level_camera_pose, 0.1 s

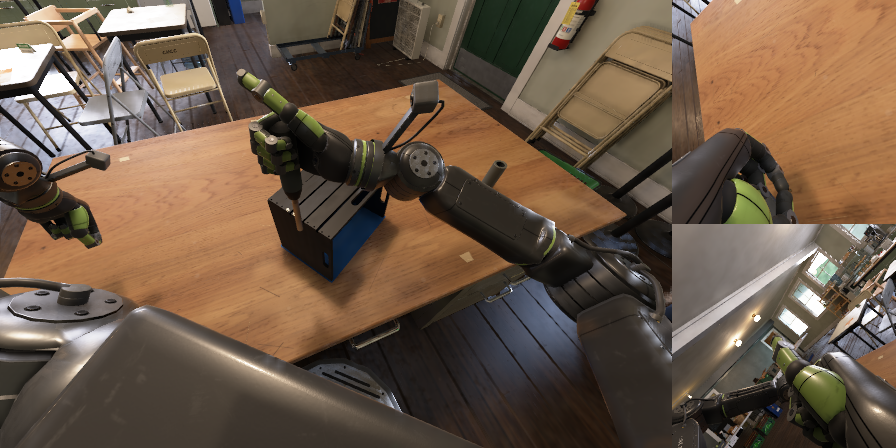R -112 177 228, -82 -11 -57, -55 -16 82, 0, tips 64 95 80, 22 35 62, 5 32 57, -11 29 54, -28 42 70. L -495 449 274, 13 90 -41, 62 -40 -68, 0, tips 18 -40 106, 19 -53 108, 7 -43 68, -10 -42 60, -21 -41 54. Base. Camera 608, 0 81 59, 100 0 0
R472544307418489443445484582000t500500500i500500500m500500500r500500500l500500500 L376612318513590459562460432000t500500500i500500500m500500500r500500500l500500500 B500500500

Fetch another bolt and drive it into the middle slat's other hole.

R472544307418490443445484582000i500501499m500503499r500503497l500500499 L386610324510587452545453424000t500498499i500503499m500500501
